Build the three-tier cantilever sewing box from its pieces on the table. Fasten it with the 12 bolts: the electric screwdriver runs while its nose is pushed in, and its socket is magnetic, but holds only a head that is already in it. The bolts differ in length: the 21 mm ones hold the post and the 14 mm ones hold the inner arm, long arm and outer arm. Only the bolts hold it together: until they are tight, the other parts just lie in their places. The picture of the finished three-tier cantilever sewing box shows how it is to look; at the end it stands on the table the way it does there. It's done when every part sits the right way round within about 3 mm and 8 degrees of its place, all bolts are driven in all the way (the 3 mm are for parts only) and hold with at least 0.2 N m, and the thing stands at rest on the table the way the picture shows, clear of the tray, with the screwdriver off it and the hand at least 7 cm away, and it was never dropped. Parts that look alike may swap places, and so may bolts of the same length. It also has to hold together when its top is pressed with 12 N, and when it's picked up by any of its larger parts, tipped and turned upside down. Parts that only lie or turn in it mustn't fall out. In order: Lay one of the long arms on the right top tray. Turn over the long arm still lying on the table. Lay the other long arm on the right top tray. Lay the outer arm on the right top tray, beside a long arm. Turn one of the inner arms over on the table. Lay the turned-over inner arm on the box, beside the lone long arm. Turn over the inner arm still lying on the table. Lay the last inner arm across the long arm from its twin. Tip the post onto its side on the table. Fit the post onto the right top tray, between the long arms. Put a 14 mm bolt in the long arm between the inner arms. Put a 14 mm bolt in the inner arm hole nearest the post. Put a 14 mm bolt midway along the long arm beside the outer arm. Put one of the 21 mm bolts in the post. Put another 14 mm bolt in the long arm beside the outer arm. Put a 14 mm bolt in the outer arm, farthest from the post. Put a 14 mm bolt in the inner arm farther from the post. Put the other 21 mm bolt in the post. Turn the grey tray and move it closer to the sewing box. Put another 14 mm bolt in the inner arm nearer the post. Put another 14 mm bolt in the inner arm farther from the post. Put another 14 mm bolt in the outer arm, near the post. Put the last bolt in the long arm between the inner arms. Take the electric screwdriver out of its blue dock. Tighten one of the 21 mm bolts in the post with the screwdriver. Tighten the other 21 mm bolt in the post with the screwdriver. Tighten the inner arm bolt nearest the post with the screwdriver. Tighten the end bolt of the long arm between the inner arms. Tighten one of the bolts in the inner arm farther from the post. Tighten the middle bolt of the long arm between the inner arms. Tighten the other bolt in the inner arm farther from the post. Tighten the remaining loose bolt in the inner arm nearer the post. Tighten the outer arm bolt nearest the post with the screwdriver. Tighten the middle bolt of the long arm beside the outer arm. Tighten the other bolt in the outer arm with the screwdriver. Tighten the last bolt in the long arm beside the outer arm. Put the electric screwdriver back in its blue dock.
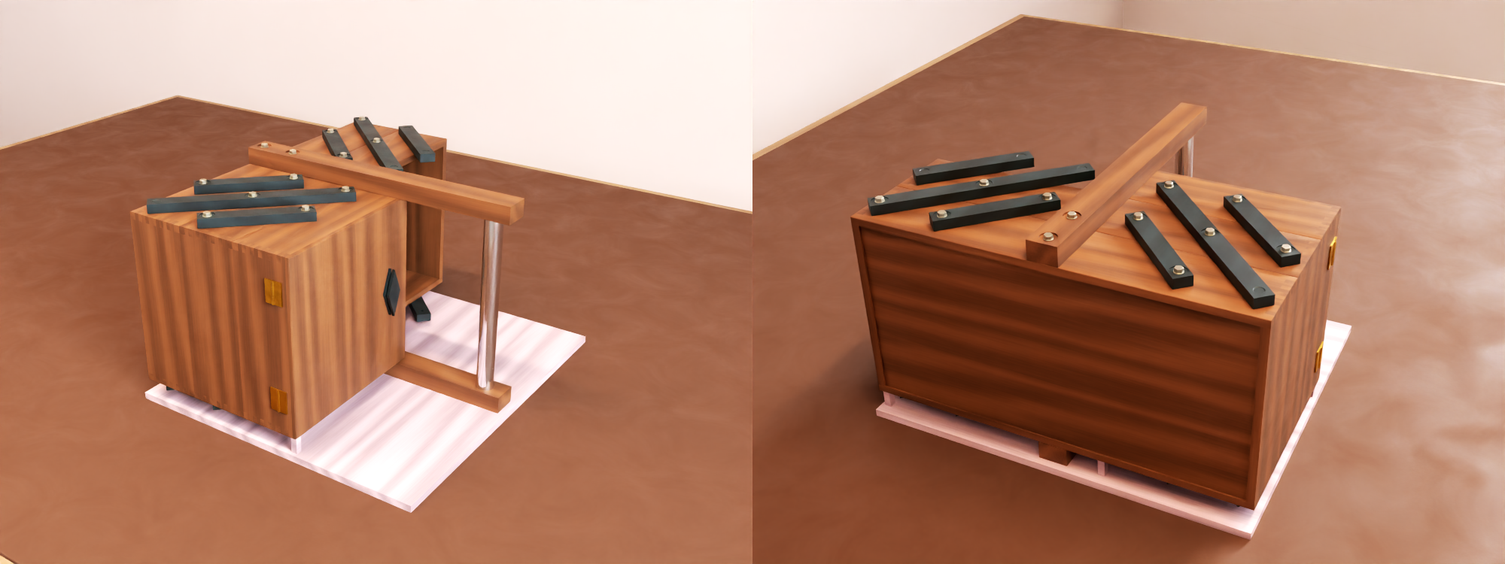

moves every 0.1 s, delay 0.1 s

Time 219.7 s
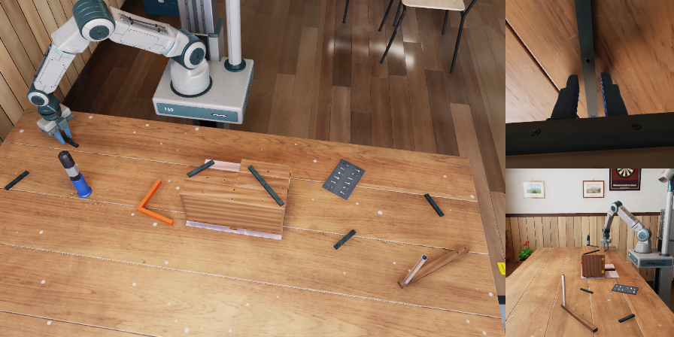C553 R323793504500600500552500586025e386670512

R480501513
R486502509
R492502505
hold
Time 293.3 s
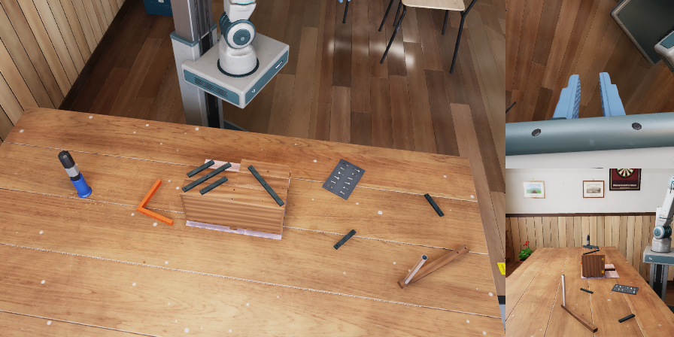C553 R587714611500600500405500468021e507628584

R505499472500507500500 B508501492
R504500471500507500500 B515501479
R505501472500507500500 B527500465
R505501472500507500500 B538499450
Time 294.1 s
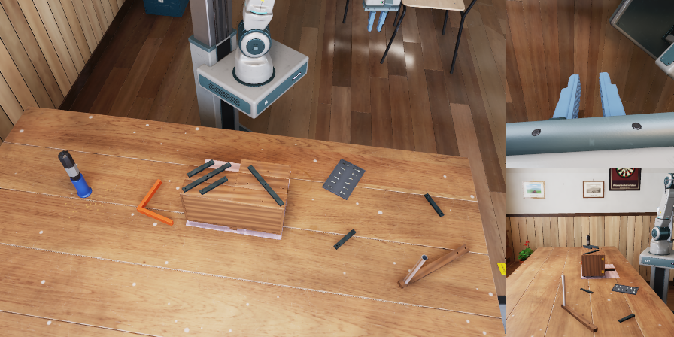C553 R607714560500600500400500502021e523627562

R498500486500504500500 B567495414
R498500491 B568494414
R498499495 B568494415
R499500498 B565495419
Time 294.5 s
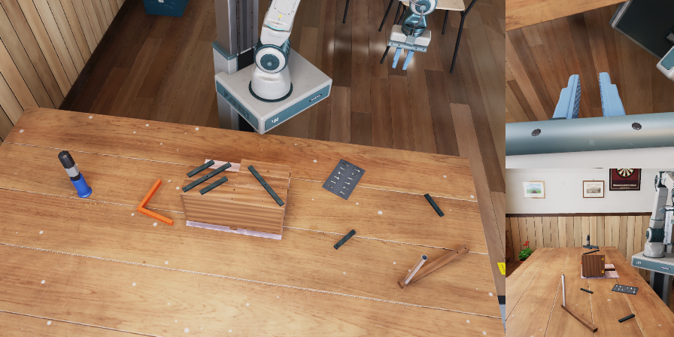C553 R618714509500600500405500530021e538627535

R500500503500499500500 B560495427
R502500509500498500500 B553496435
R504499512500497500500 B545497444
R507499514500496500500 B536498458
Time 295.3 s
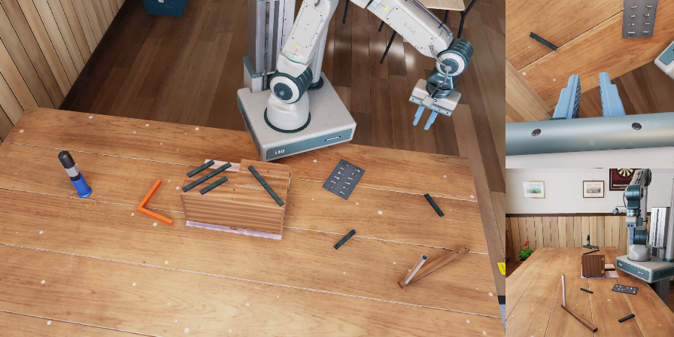C553 R620714452499600501414499552021e548627496

R509499516500495499500
R505500508
hold
hold
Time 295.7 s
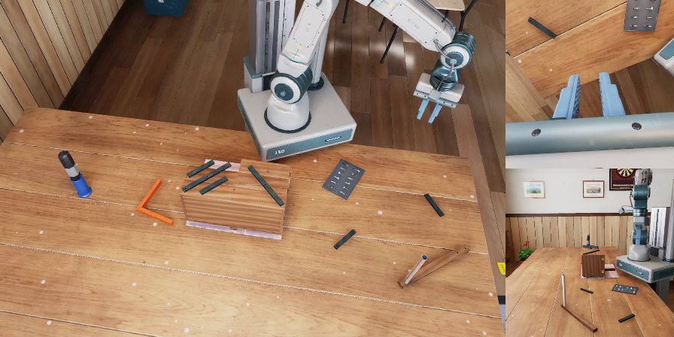C553 R624714458500600500411500546021e549627497

hold
hold
hold
hold
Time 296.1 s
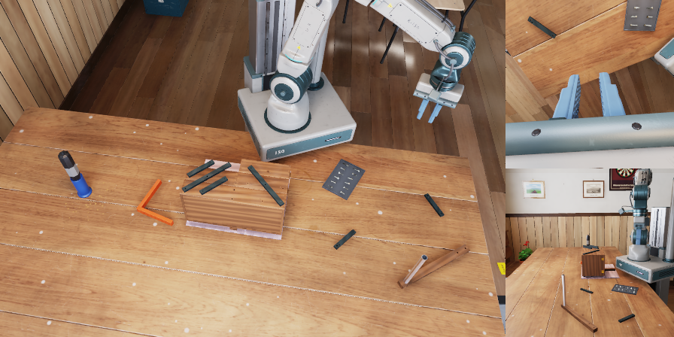C553 R624714458500600500411500546021e549627497

hold
hold
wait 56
R500493500
R500483500
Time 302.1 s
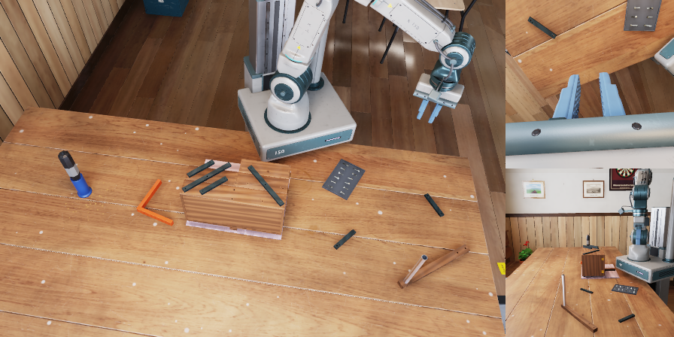C553 R624714458500600500411500546021e549627497

R502484499499497500500
R505494498499493500500
R507507497498486499500
R508513496496480499500
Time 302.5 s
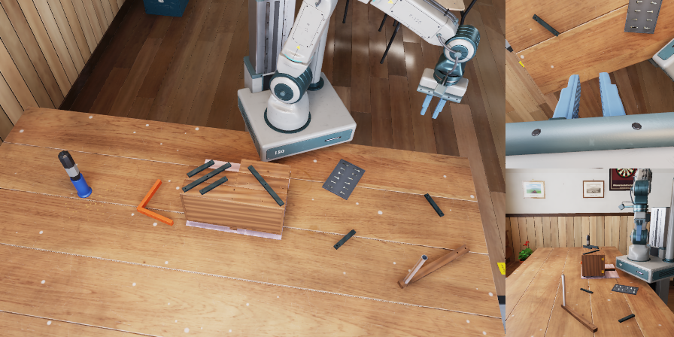C553 R625710457500600499409501540021e548627497

R507516496494474499500
R507518495493472499500
R507519495493471500500
R507519496493471501500
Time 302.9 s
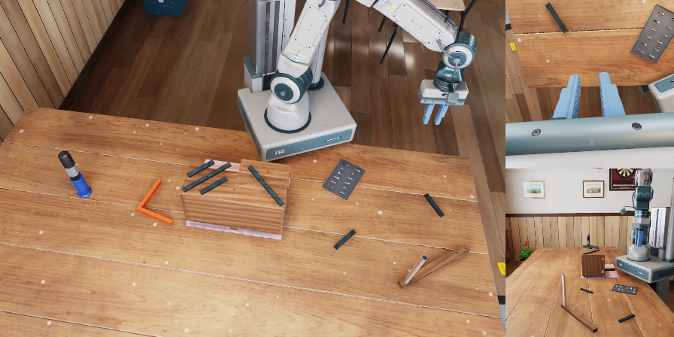C553 R628716456503600492400504505021e550628496

R507518496493471501500
R507519495493471502500
R506518495492471502500
R506519496492471503500
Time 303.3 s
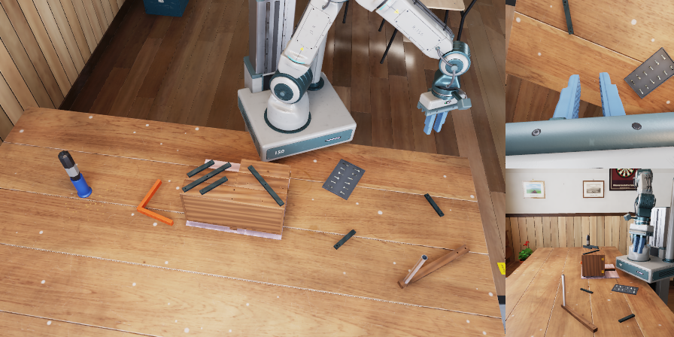C553 R631724454506599484406500465021e553628495

R506518497492471503500
R506518497492472504500
R507518496491472504500
R507519496491472505500
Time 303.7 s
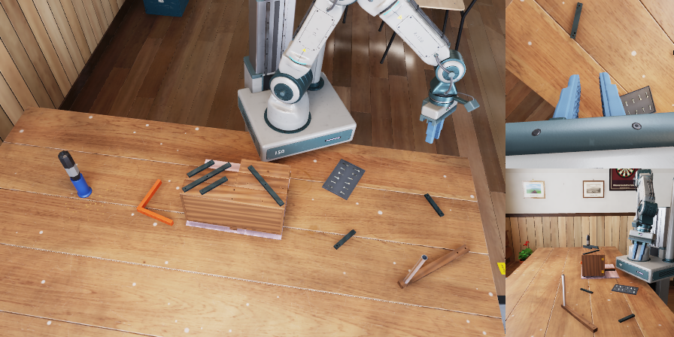C553 R634732453509597476428490431021e556629494

R507519497491472506500
R506518497491472507500
R506518496491472507500
R506518496490473507506
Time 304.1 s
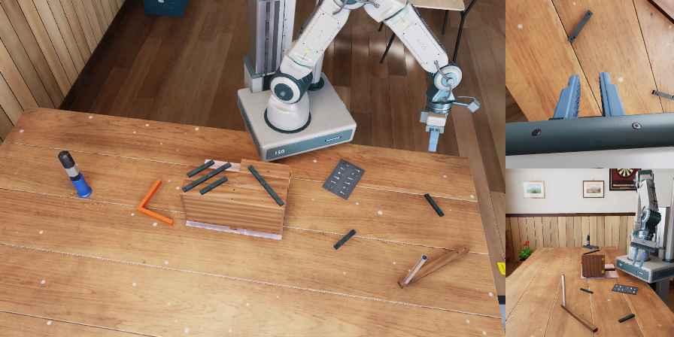C553 R636739451512594468462475411021e561631492

R505519496490473508500
R506518497490473508500
R506518496490474509500
R506518496490474509500
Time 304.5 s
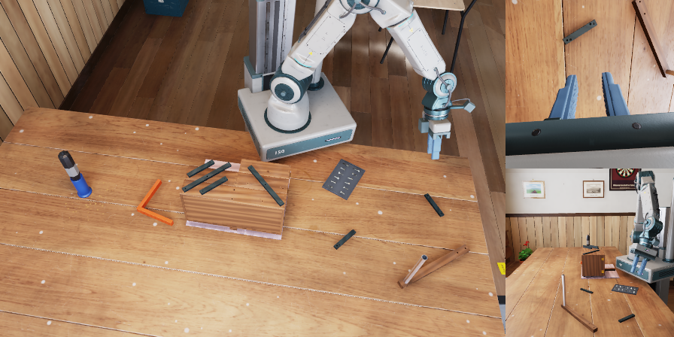C553 R639747450516591461501460408027e566633491

R506519497489474510500
R505518497489474510500
R505518497489475511500
R505518496489475512500
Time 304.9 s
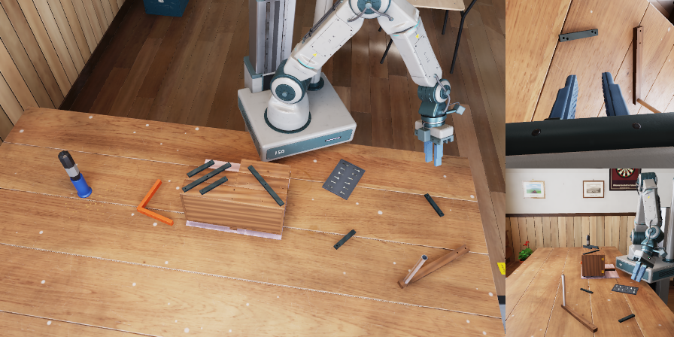C553 R641754448519587454538450422027e573636491

R506518496488475512500
R506519496488476513500
R506518497488476513500
R506518497488476513500
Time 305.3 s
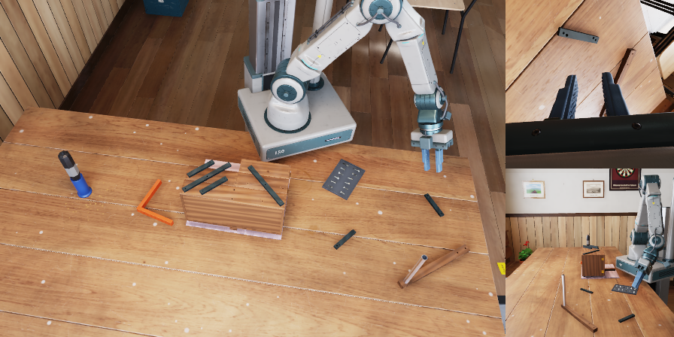C553 R643762447521582447570449450027e581641491

R505518497488477514500
R505519497488477515500e522515506
R505518497487477515500
R505518497487478515500
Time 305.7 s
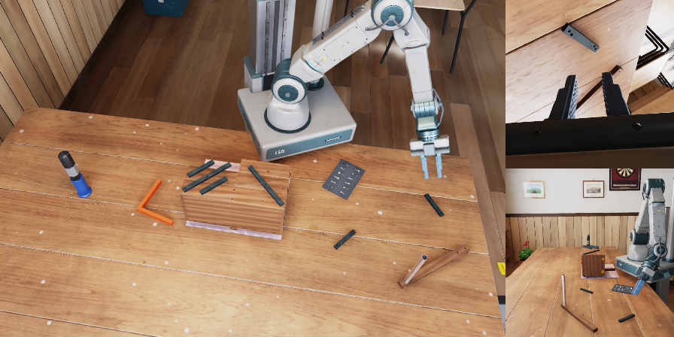C553 R645769445524577441590460485027e589646493

R505518497487479516500
R505518496487479516500
R505517498488481515500
R504515498489483514500
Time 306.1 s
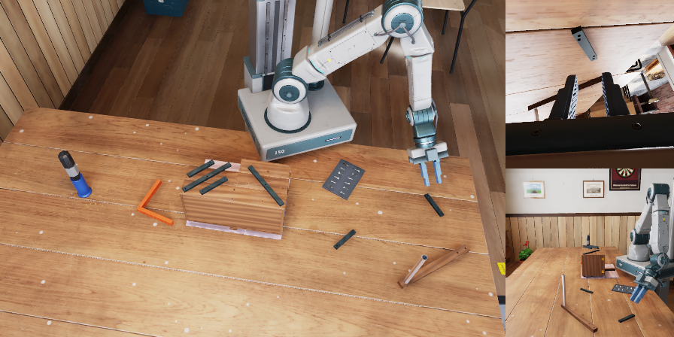C553 R648777444526571434596481519027e597653495

R504515498491486512500
R503517498493490509500
R503517498496494505500
R502515499
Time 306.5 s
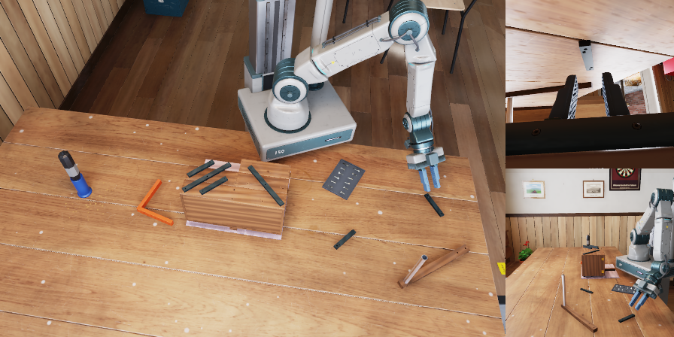C553 R649783443528567431593499537027e604660497

R501509500
R500504500
hold
hold
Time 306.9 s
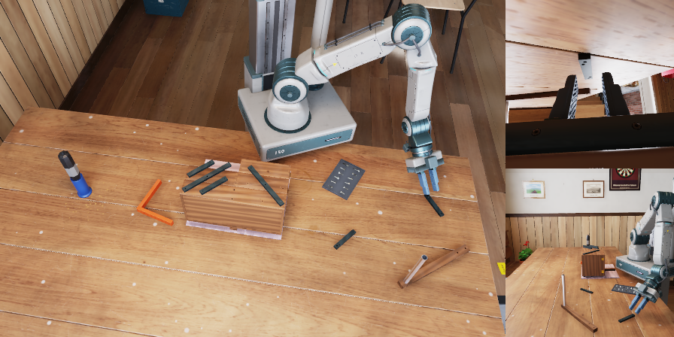C553 R650787443528567431593500538027e607664496

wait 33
R499504500
R497510499500501500496
R497514498
R498514498
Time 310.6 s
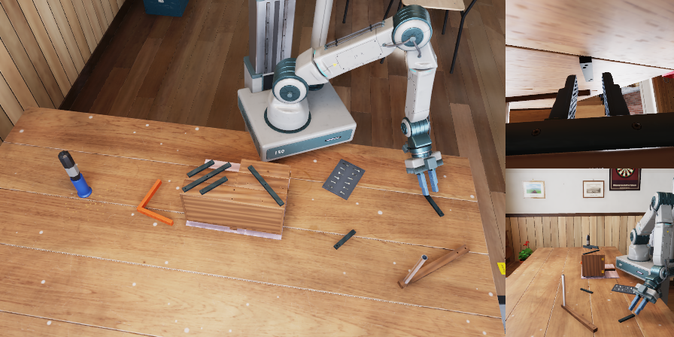C553 R649789442528567431593500537023e608666496

R499510500
R500504500
R500500500500500500496
hold
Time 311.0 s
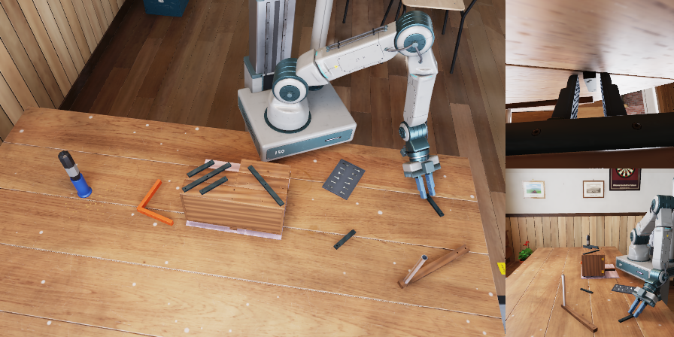C553 R649792442527567431593500537024e610668495

R500500500500500500496
hold
R500500500500500500496
hold
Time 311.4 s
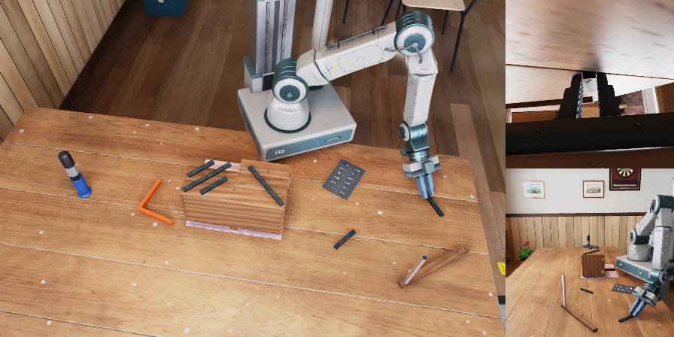C553 R649792442527567431593500537015e610668495

R500500500500500500497
hold
R500500500500500500496
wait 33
R500495500501500500500
R500485502504501498500
R499476505510502495500
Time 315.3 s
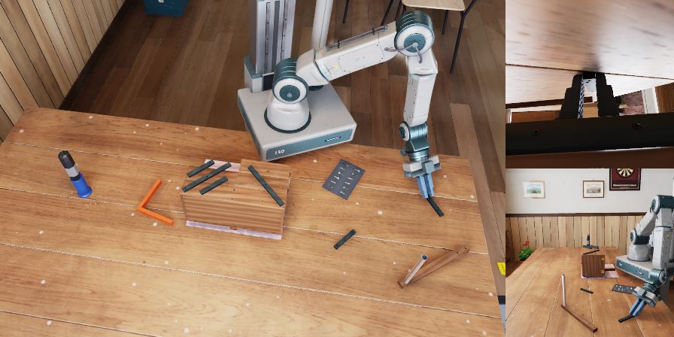C553 R649792442527567431593500537013e609668495

R499471511517504491500
R498472515523506489500
R498476519526507489500
R497480520527508490500
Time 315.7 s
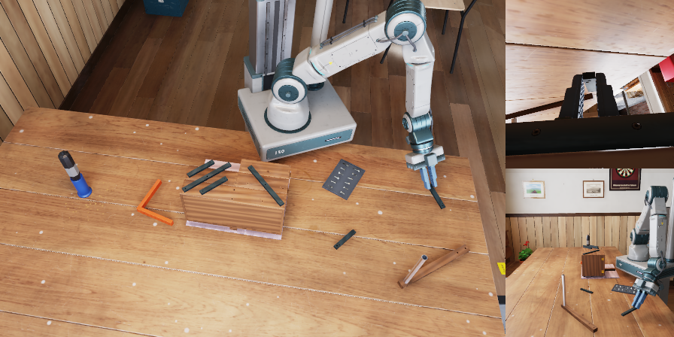C553 R648782446532577444594483530013e598655491

R497482520527508490500
R496484518528508491500
R496486516528508492500
R496488515528509493500
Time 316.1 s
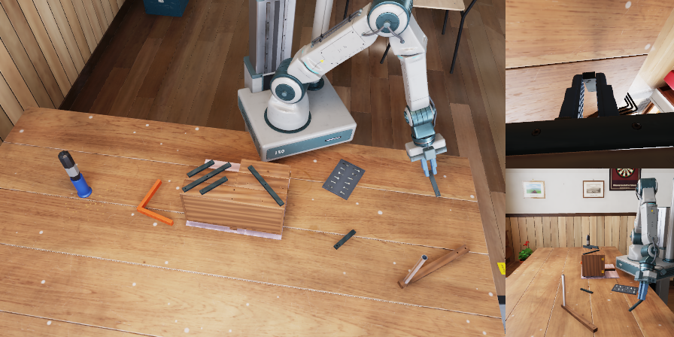C553 R647774454538588471592463509013e584645484

R496490515528509494500e479495479
R495491513529509495500
R495493511529509496500
R496494510529509497500
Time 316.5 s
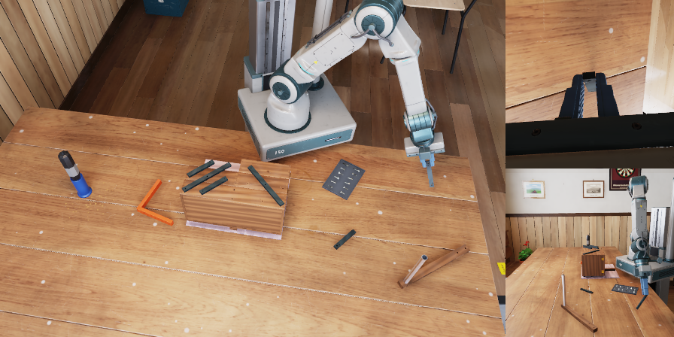C553 R645769461544590505588458478013e574642474

R495497509529508498500
R494499507529508498500
R494502506529507499500
R494504505529507501500
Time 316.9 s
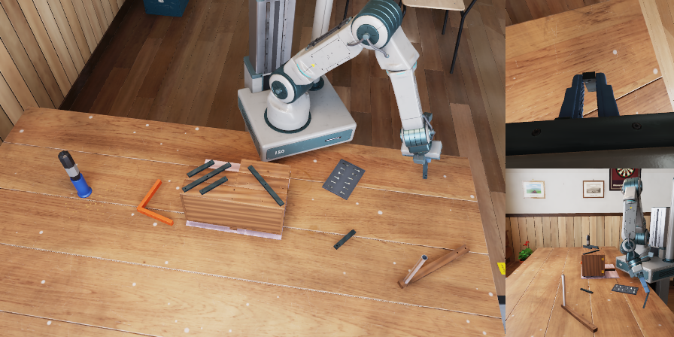C553 R643768465548582531584468456013e574644468

R494507504529506502500
R493509503526505502500
R492511503522504502500
R491512501515503501500
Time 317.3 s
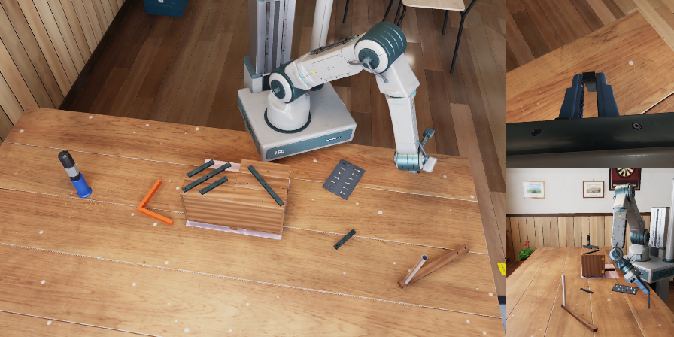C553 R641770467550566556580490440013e576653456

R489511496
R487509490
R484506484
R483506480498500502500
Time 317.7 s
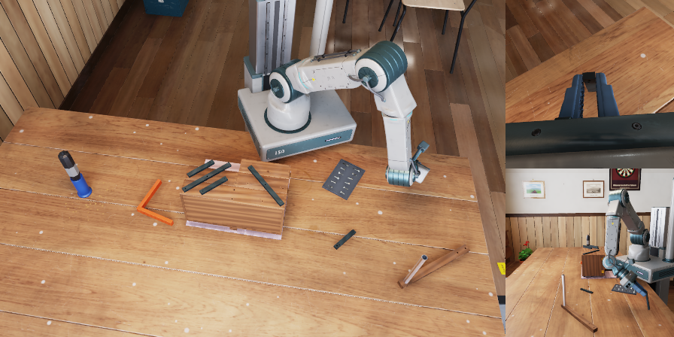C553 R636774465551559563578499437013e576660448

R482507478496500504500
R483508480491500508500
R485510482486500512500
R486512483481500516500
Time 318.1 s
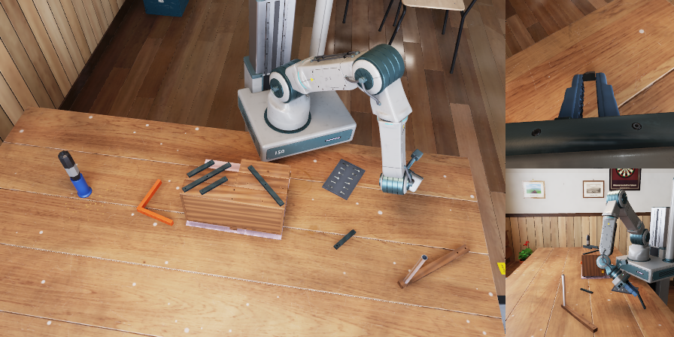C553 R630777457548565560578500438013e574659447

R486515483478499518500
R487517484477499519500
R488518485477500519500
R491519489478500518500
